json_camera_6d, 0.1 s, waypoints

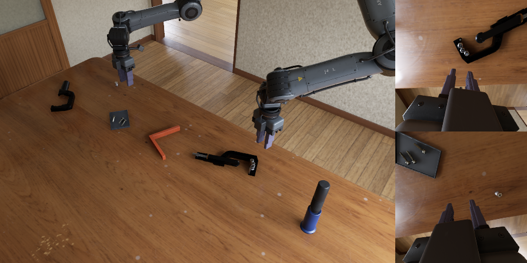R -314 -225 1476, 0 75 66, -73 -45 52, 40. L 231 36 1160, 1 75 66, -59 -53 61, 27. Base. Camera 1664, 0 -75 -66
{"right": {"position": [-0.314, -0.225, 1.476], "rotation": [-0.684, 0.480, -0.549, -0.730, -0.449, 0.516], "gripper": 0.040}, "left": {"position": [0.231, 0.036, 1.160], "rotation": [-0.805, 0.396, -0.441, -0.593, -0.529, 0.607], "gripper": 0.027}, "base": [0.000, 0.000, 0.000]}

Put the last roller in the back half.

{"right": {"position": [-0.345, -0.249, 1.502], "rotation": [-0.685, 0.471, -0.556, -0.729, -0.454, 0.513], "gripper": 0.040}, "left": {"position": [0.230, 0.036, 1.160], "rotation": [-0.805, 0.397, -0.441, -0.593, -0.534, 0.602], "gripper": 0.027}, "base": [0.000, 0.000, 0.000]}
